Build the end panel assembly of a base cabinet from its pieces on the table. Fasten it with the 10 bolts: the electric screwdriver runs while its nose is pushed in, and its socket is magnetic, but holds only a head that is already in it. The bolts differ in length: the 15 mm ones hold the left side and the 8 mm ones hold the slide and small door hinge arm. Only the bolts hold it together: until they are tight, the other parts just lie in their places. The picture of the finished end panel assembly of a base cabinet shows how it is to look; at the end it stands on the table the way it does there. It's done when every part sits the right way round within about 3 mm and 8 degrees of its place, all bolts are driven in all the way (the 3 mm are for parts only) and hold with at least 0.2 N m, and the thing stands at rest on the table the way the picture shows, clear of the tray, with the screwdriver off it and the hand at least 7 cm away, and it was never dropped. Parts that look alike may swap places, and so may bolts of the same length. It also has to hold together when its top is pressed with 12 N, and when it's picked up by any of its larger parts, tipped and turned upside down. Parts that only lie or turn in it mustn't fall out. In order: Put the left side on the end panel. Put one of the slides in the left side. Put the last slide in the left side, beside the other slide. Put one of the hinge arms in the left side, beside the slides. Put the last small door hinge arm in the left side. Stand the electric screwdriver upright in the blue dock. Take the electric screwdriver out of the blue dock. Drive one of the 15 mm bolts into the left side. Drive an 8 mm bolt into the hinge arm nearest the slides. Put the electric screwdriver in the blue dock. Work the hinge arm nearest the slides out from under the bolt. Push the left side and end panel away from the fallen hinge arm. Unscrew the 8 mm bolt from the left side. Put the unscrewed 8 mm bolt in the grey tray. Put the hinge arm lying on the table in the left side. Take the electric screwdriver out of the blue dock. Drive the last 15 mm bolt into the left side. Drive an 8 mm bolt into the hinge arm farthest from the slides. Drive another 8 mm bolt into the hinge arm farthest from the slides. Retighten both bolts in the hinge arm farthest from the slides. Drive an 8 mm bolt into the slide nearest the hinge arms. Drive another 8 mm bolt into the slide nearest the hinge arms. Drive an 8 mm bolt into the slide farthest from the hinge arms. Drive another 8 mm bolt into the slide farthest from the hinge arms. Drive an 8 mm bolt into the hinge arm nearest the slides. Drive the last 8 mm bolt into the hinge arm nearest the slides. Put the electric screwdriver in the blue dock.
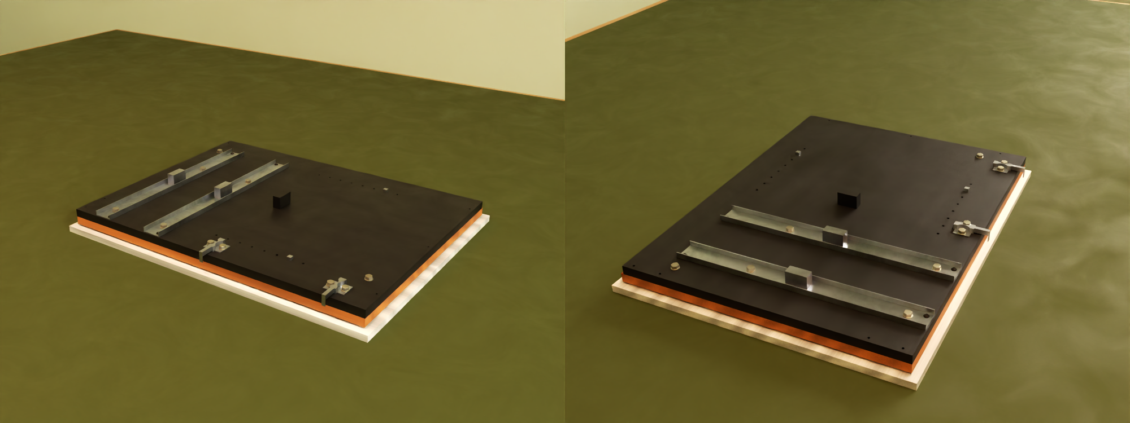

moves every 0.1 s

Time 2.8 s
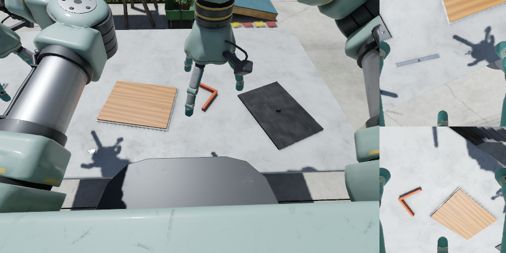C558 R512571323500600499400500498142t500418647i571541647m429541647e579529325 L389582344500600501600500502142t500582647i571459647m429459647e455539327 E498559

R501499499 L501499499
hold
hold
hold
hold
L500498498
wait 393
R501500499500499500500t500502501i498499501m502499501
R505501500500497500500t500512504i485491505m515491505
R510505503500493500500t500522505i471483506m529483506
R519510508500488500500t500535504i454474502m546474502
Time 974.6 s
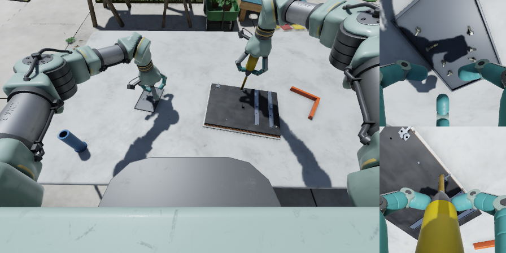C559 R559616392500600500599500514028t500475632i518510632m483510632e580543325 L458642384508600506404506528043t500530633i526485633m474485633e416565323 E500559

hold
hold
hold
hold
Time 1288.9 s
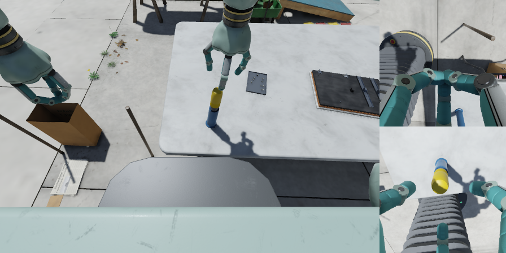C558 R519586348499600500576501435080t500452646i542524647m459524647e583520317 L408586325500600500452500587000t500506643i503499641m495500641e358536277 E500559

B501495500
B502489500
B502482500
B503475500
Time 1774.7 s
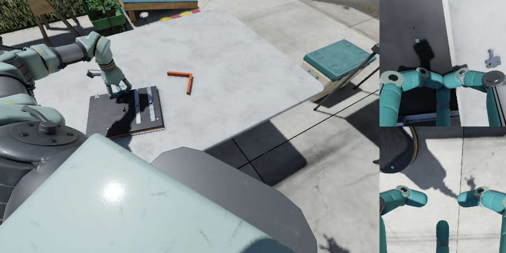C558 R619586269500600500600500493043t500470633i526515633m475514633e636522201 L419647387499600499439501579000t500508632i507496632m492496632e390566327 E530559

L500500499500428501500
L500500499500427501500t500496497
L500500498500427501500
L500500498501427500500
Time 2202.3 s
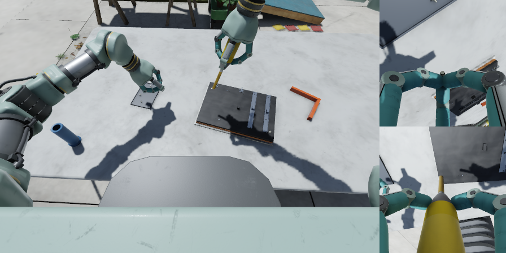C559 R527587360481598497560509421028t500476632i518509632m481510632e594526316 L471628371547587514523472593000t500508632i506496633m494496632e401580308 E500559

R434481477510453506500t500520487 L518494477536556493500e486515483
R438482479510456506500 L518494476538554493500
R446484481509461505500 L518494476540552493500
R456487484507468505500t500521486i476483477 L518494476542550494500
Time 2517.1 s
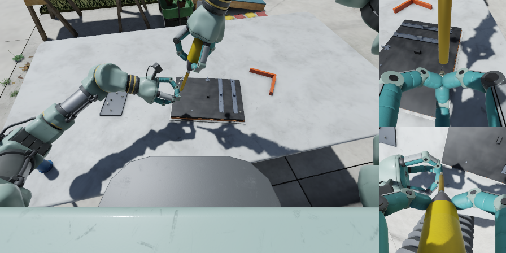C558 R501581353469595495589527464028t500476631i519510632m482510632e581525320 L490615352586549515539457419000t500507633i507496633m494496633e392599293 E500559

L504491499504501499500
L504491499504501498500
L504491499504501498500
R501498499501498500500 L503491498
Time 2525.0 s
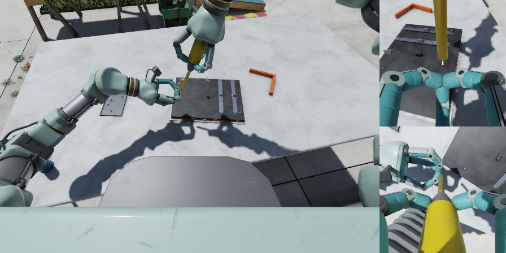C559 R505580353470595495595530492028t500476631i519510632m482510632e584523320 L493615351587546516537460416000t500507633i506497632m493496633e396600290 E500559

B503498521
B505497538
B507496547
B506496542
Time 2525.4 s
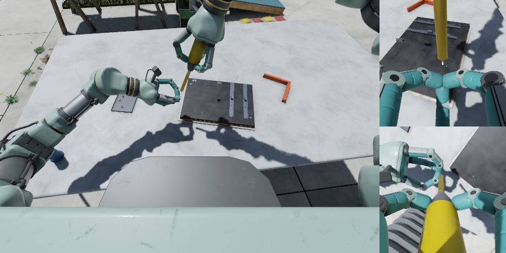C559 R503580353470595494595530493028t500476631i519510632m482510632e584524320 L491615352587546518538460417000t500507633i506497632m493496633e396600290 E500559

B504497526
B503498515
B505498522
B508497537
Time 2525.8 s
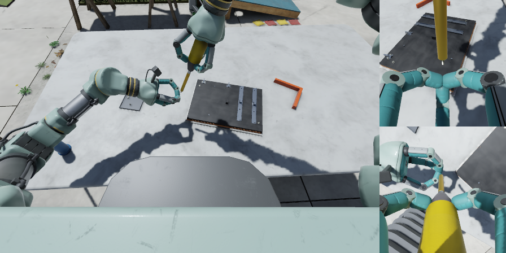C558 R501579354469595495595530493028t500476631i519510632m482510632e582523321 L489614353587546517538460416000t500507633i506497632m493496633e393600292 E500559

B510495547
B509495543
B506497528
hold
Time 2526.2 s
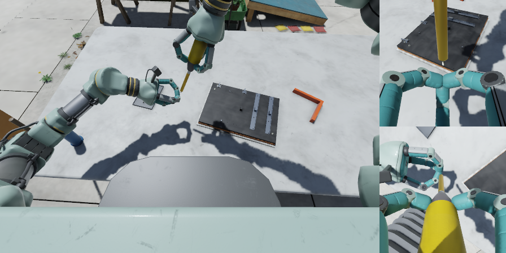C560 R506583351470595494595530492028t500476631i519510632m482510632e585526317 L494618350587546516537460416000t500507633i506497632m493496633e398603287 E500559

hold
hold
hold
hold
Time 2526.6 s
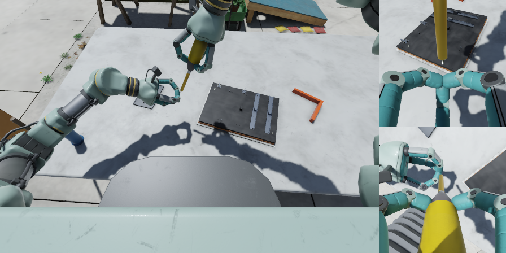C559 R503580354469595495595530492028t500476631i519510632m482510632e582523322 L491615353587546516537460416000t500507633i506497632m493496633e394600292 E500559

hold
hold
hold
hold
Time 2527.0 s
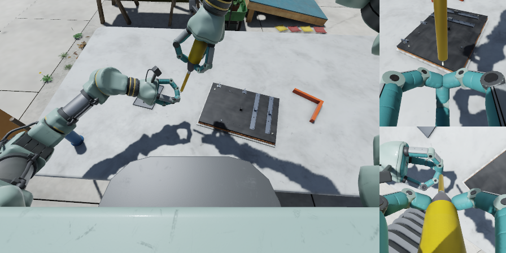C559 R503580354470595495595530492028t500476631i519510632m482510632e582523321 L491615353587546516537460416000t500507633i506497632m493496633e394600291 E500559

hold
hold
hold
hold
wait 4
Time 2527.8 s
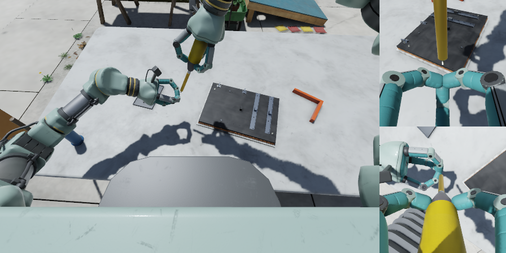C559 R503580354470595495595530492028t500476631i519510632m482510632e582523321 L491615353587546516537460416000t500507633i506497632m493496633e394600292 E500559

hold
hold
hold
hold
hold
hold
Ri476483476
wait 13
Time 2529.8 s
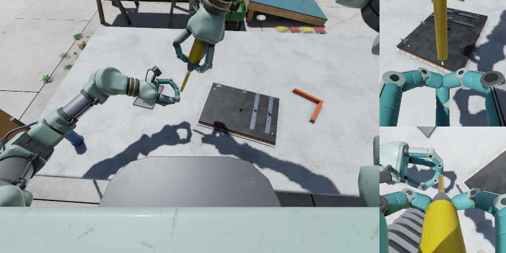C559 R503580354470595495595530492028t500476631i519510632m482509632e582523321 L491615353587546516537460416000t500507633i506497632m493496633e394600292 E500559

hold
hold
hold
hold
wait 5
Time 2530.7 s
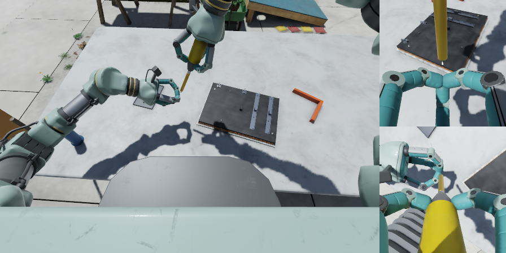C559 R503580354470595495595530492028t500476631i519510632m482509632e582523321 L491615353587546516537460416000t500507633i506497632m493496633e394600292 E500559

hold
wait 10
Rt500521487
hold
hold
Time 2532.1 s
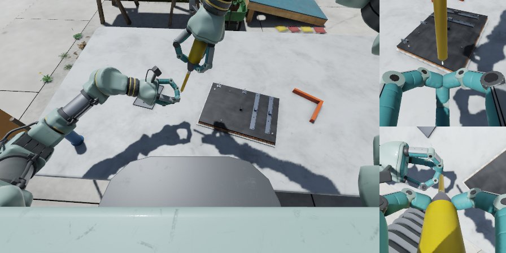C559 R503580354470595495595530492028t500476632i519509632m482509632e582523321 L491615353587546516537460416000t500507633i506497632m493496633e394600292 E500559

Rt500521486
hold
Rm524485480
hold
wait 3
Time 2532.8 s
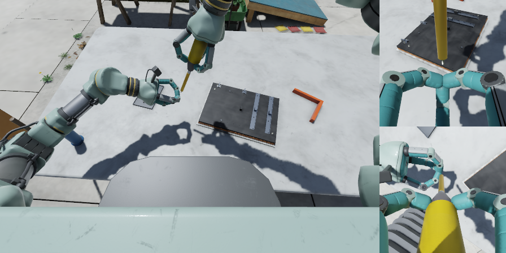C559 R503580354470595495595530492028t500476632i519509632m482509632e582523321 L491615353587546516537460416000t500507633i506497632m493496633e394600292 E500559

hold
hold
hold
hold
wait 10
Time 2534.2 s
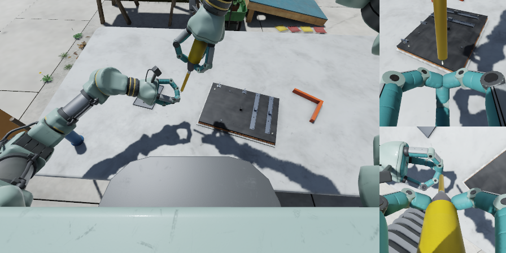C559 R503580354470595495595530492028t500476632i519509632m482509632e582523321 L491615353587546516537460416000t500507633i506497632m493496633e394600292 E500559

hold
hold
hold
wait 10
L499498499t500494496i493504494m508505493
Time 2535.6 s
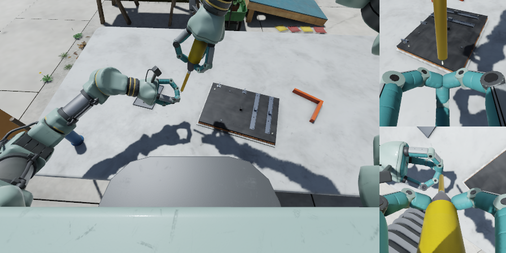C559 R503580354470595495595530492028t500476632i519509632m482509632e582523321 L491615353587546516537460416000t500507633i506497632m493496633e394600292 E500559

L497498498t500487490i484509485m517510484
L492496497t500486489i482510483m519511482
R502498499 L486495496t500481483i476513474m525515472
R506499500501499499500 L477493494500500501500t500483485i478512476m523514475
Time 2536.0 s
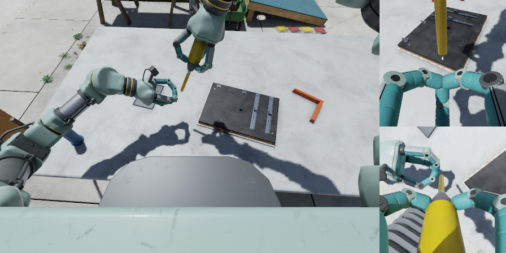C559 R503580354470595495595530492028t500476632i519509632m482509632e582523321 L488614353587546516537460416000t500505632i505497632m495496632e392599291 E500559

R513500502501498499500 L468490491498499503500t500491492i486507487m514509486
R522503505502496498500 L460488488497498507500t500504499i500499498m500501497
R533507510502493496500 L453486485494497512500t500510501i508495501m492496501
R544511514503491495500 L448486481492496517500t500508501i507495501m494496501
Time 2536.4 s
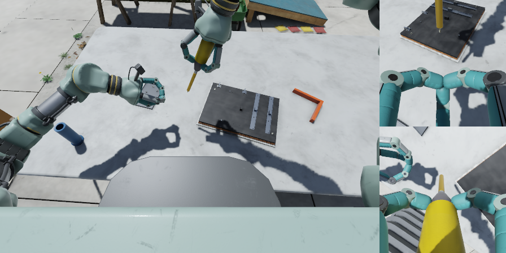C559 R509582356472596495596528497028t500476632i519509632m482509632e585523320 L476611349583553516541460418004t500511632i508496631m491495632e385594287 E500559

R555514517504489494500 L444486478489495521500t500510502i509494502m492495501
R562515518504488493500 L442487476488494525500
R565516518504487492500 L441487474487493527500t500507500i507496500m493496500
R566516519504487492500 L440488473487492529500t500505500i505497500
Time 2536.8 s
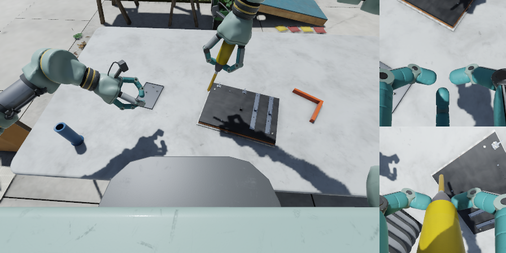C559 R527587362479598496597521510028t500476632i519509632m482509632e592524318 L458608343566574513556463426022t500520633i516491632m484490632e374580284 E500559

R566516521504487492500 L439488472487491529500t500506500i506496500m494496500
R565516521504486492500 L438489472488490530500t500505500m495497500
R565517520504486492500 L438489472489489530500t500507500i506497500m494497500
R565517519504486492500 L440489473490489530500
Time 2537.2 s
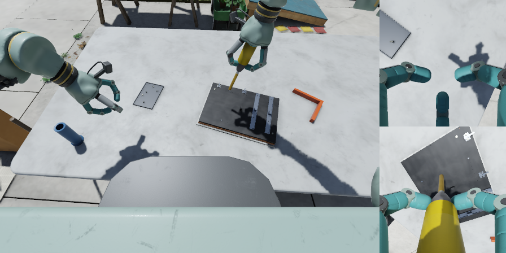C559 R547593369488599498596513524028t500476632i519509632m482509632e598526315 L438606335539592508573475437036t500527633i522487633m478487633e367566280 E500559

R566516518503486492500 L441489474491489529500t500505500i505498500m496498500
R565516518503487492500 L446489476492490527500i503498500
R562516518502487492500 L452490478493491525500m498499500
R556517516502489493500 L461492482494493520500
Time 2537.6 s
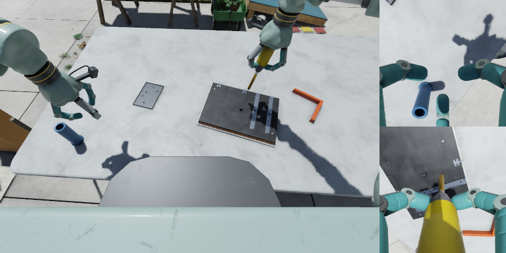C559 R564598374495600499593505536028t500476632i519509632m482509632e602528313 L423604328515599504583490445043t500530633i526485633m475485633e364557277 E500559

R549518514502490494500 L471494486496495515500
R538518510502492495500 L481496490497497510500
R526518506 L490497494498498506500
R515515503
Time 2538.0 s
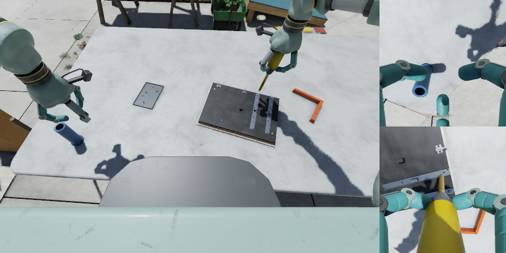C559 R578604378500600500589500545028t500476632i519509632m482509632e603531313 L414603325501600500586499450044t500530633i526485633m474485633e363554276 E500559

R507512501
R502507500500499499500 L500499499
hold
hold
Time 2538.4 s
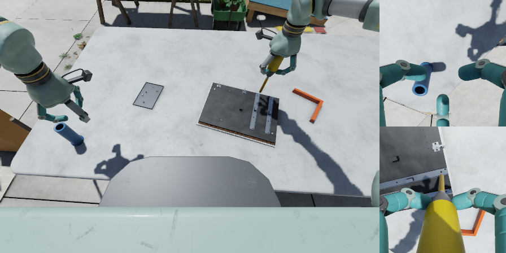C559 R579607379501600500589499546028t500476632i519509632m482509632e603533313 L414603325500600500587500450044t500530633i526485633m474485633e363554277 E500559

hold
hold
hold
hold
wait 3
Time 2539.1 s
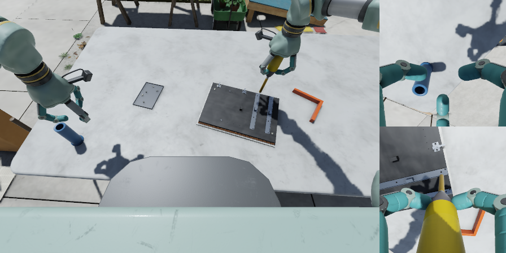C559 R579607379501600500589499546028t500476632i519509632m482509632e603533314 L414603325500600500587500450044t500530633i526485633m474485633e364554277 E500559

hold
hold
hold
hold
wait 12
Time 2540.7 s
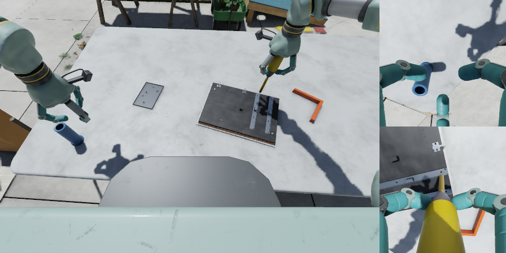C559 R579607379501600500589499546028t500476632i519509632m482509632e603533314 L414603325500600500587500450044t500530633i526485633m474485633e364554277 E500559

hold
hold
hold
hold
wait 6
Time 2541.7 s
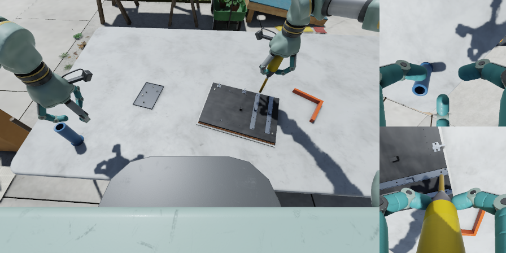C559 R579607379501600500589499546028t500476632i519509632m482509632e603533314 L414603325500600500587500450044t500530633i526485633m474485633e364554277 E500559

hold
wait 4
R501499498
R500501498
R500503498
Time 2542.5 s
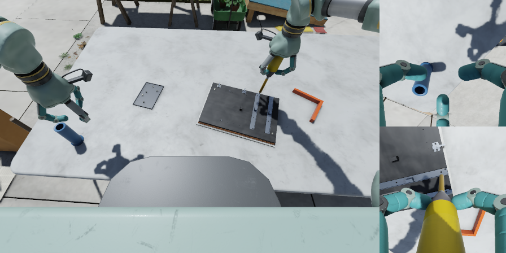C559 R579608379502600500589499546028t500476632i519509632m482509632e603533314 L414603325500600500587500450044t500530633i526485633m474485633e364554277 E500559

R500505499
R500506499
R501506499
R501505498
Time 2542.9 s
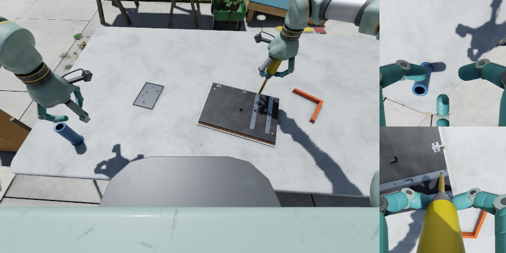C559 R579610379501600500589499546028t500476632i519509632m482509632e603535314 L414603325500600500587500450044t500530633i526485633m474485633e364554277 E500559

R501503498
R500502498m523486481
R500502499
hold
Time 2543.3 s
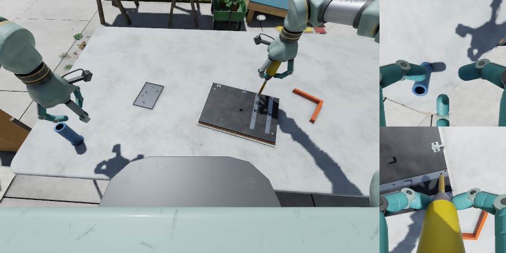C559 R579612379502600500589499546028t500476632i519509632m482509632e603536314 L414603325500600500587500450044t500530633i526485633m474485633e364554277 E500559

R500500499
R500498498
hold
hold
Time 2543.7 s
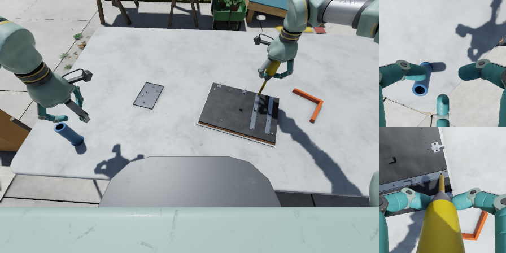C559 R579612379502600500589498546028t500476632i519509632m482509632e603536314 L414603325500600500587500450044t500530633i526485633m474485633e364554277 E500559

hold
hold
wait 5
R500498498
hold
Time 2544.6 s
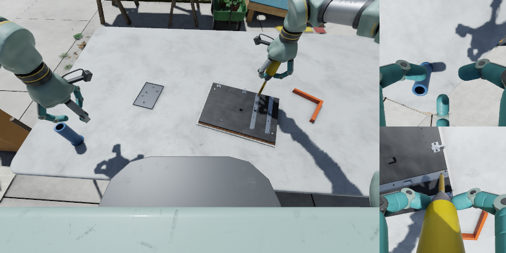C559 R579612379502600500589498546028t500476632i519509632m482509632e603536314 L414603325500600500587500450044t500530633i526485633m474485633e364554277 E500559

hold
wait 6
Rt500521485
hold
hold
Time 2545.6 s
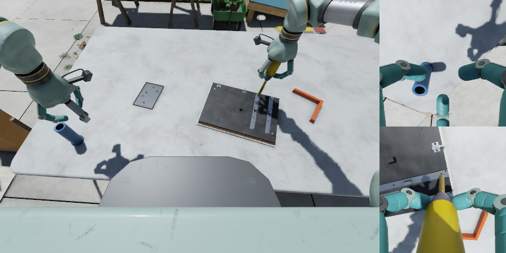C559 R579612379502600500589498546028t500476632i519509632m482509632e603536314 L414603325500600500587500450044t500530633i526485633m474485633e364554277 E500559

hold
hold
hold
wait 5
R500499499
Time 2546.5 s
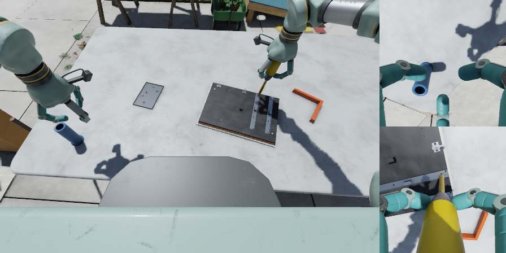C559 R579612379502600500589498546028t500476631i519509632m482509632e603536314 L414603325500600500587500450044t500530633i526485633m474485633e364554277 E500559

R499500499
hold
R500498499
hold
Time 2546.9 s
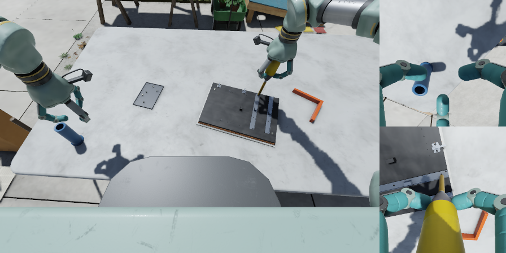C559 R579612379502600500589498546028t500476631i519509632m482509632e603536314 L414603325500600500587500450044t500530633i526485633m474485633e364554277 E500559

hold
hold
hold
Rm523487481
hold
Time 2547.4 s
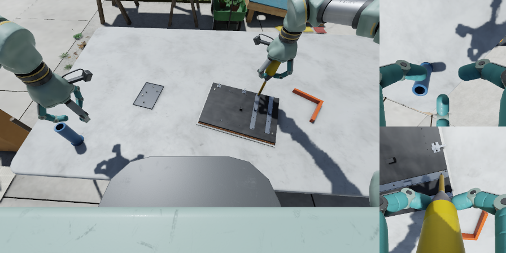C559 R579612379502600500589498546028t500476631i519509632m482509632e603536314 L414603325500600500587500450044t500530633i526485633m474485633e364554277 E500559

hold
Ri475483477
R500498498
hold
R499498497
hold
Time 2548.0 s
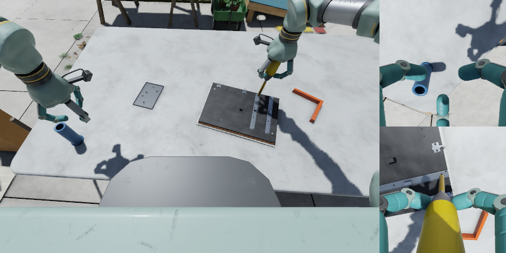C559 R579612379502600500589498546028t500476631i519509632m482509632e603536314 L414603325500600500587500450044t500530633i526485633m474485633e364554277 E500559

hold
R501498498
R502498499
hold
R502498500
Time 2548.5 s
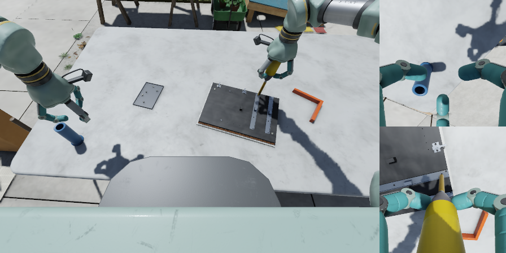C559 R579612379501600500589498546028t500476631i519509632m482509632e603536314 L414603325500600500587500450044t500530633i526485633m474485633e364554277 E500559

R501498500
R500498500
R498498500
R498498499
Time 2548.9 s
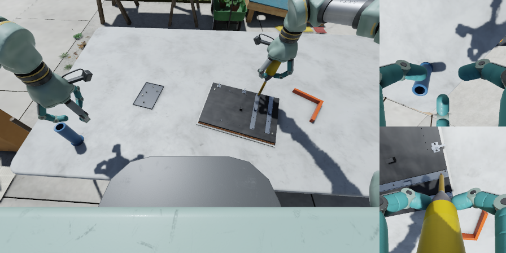C559 R579612379501600500589499546028t500476631i519509632m482509632e603536314 L414603325500600500587500450044t500530633i526485633m474485633e364554277 E500559

R498498497
R500498496
R501498496
R502498497
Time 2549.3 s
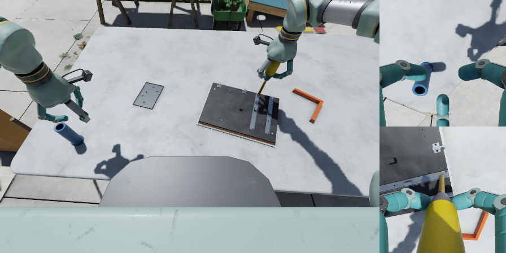C559 R579612378502600500589498546028t500476631i519509632m482509632e603536314 L414603325500600500587500450044t500530633i526485633m474485633e364554277 E500559

R502498499
R501498500
hold
hold
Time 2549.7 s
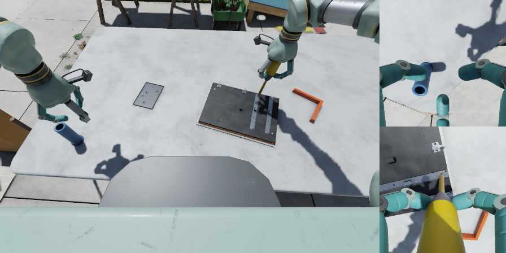C559 R579612379501600500589499546028t500476631i519509632m482509632e603536314 L414603325500600500587500450044t500530633i526485633m474485633e364554277 E500559

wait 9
R500499499
hold
hold
hold
R500498499
hold
hold
R501498498
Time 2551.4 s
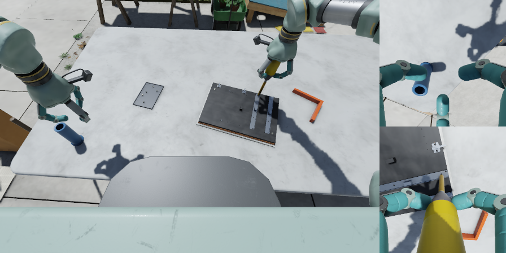C559 R579612379502600500589498546028t500476631i519509632m482509632e603536314 L414603325500600500587500450044t500530633i526485633m474485633e364554277 E500559

hold
Rm523487482
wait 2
R500498499
hold
R500497499
R500495498
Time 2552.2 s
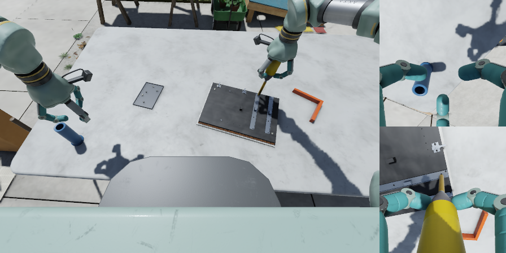C559 R579612379501600500589499546028t500476631i519509632m482509632e603536314 L414603325500600500587500450044t500530633i526485633m474485633e364554277 E500559

R500493498
R501490498t500522485
R501488499
R501487499i475483476
